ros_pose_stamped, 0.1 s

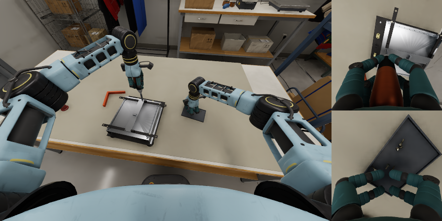R 549 -159 13, 0 -1 -100, -95 -32 0, 7, tips 19 -12 109, 19 12 109, -19 12 109, -19 -12 109. L 563 143 218, -1 -2 -100, -100 0 1, 7, tips 21 11 129, 19 -12 130, -19 -3 129, -19 7 130. Base. Head 0 55. Camera 128 0 619, 57 0 -82, 0 -100 0
right_pose: {position: {x: 0.5490, y: -0.1592, z: 0.0134}, orientation: {x: 0.814, y: -0.581, z: 0.001, w: 0.003}}
right_gripper: {position: 0.0074}
right_thumb: {thumb_x: 0.0186, thumb_y: -0.0116, thumb_z: 0.1089}
right_index: {index_x: 0.0186, index_y: 0.0120, index_z: 0.1088}
right_middle: {middle_x: -0.0186, middle_y: 0.0120, middle_z: 0.1089}
right_ring: {ring_x: -0.0186, ring_y: -0.0118, ring_z: 0.1087}
left_pose: {position: {x: 0.5632, y: 0.1434, z: 0.2183}, orientation: {x: 0.707, y: -0.707, z: 0.003, w: 0.007}}
left_gripper: {position: 0.0069}
left_thumb: {thumb_x: 0.0211, thumb_y: 0.0107, thumb_z: 0.1285}
left_index: {index_x: 0.0186, index_y: -0.0124, index_z: 0.1297}
left_middle: {middle_x: -0.0186, middle_y: -0.0033, middle_z: 0.1291}
left_ring: {ring_x: -0.0186, ring_y: 0.0065, ring_z: 0.1298}
base: {forward: 0.0000, left: 0.0000, turn_left: 0.000}
head: {pan: -0.001, tilt: 0.961}

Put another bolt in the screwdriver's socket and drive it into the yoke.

right_pose: {position: {x: 0.5488, y: -0.1593, z: 0.0135}, orientation: {x: 0.814, y: -0.581, z: 0.001, w: 0.002}}
right_gripper: {position: 0.0076}
right_thumb: {thumb_x: 0.0186, thumb_y: -0.0117, thumb_z: 0.1090}
right_middle: {middle_x: -0.0186, middle_y: 0.0122, middle_z: 0.1091}
right_ring: {ring_x: -0.0186, ring_y: -0.0120, ring_z: 0.1088}
left_pose: {position: {x: 0.5631, y: 0.1430, z: 0.2181}, orientation: {x: 0.708, y: -0.706, z: 0.004, w: 0.008}}
left_gripper: {position: 0.0002}
left_thumb: {thumb_x: 0.0186, thumb_y: -0.0051, thumb_z: 0.1197}
left_index: {index_x: 0.0186, index_y: 0.0160, index_z: 0.1123}
left_middle: {middle_x: -0.0186, middle_y: 0.0239, middle_z: 0.1094}
left_ring: {ring_x: -0.0186, ring_y: -0.0235, ring_z: 0.1092}
base: {forward: -0.0001, left: -0.0001, turn_left: 0.000}
